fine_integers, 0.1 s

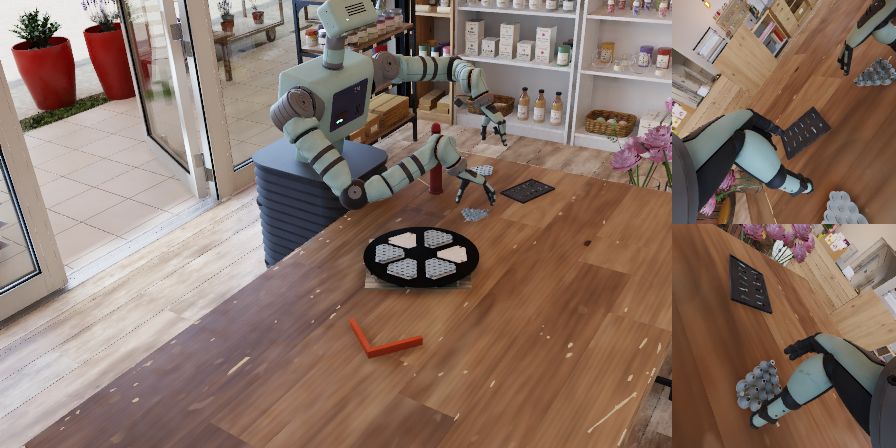R 555 24 44, 1 0 -100, 90 44 1, 81, tips 13 -10 103, 18 89 104, 4 90 105. L 504 258 146, 2 -1 -100, -98 19 -2, 48, tips 13 1 104, 13 -82 106, 5 -37 62. Base. Camera 1378 -1670 1007, -55 68 -48, 80 60 -7
55543,2429,4431,16585,26582,106,8060,1253,-1044,10320,1762,8939,10412,351,8964,10530,50422,25750,14634,-19908,24182,-297,4767,1285,121,10414,1280,-8152,10613,508,-3661,6229,0,0,0

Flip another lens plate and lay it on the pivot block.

55771,2240,4355,15293,27361,90,8060,1257,-1065,10358,1768,8932,10416,357,8986,10527,50610,24720,14519,-18872,24860,-1470,3170,1284,-1264,10460,1283,-7323,10540,518,-3609,6272,6,7,0
